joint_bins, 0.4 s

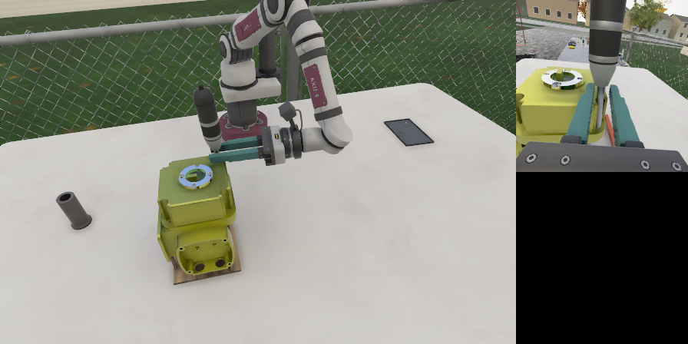R joints -16 53 93 -109 123 -77, 381 -116 206, -16 -98 -9, -99 16 5, 22. Camera 866 -125 561, -74 15 -65, 22 97 -4

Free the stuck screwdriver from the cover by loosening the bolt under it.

143 157 60 99 206 50 69
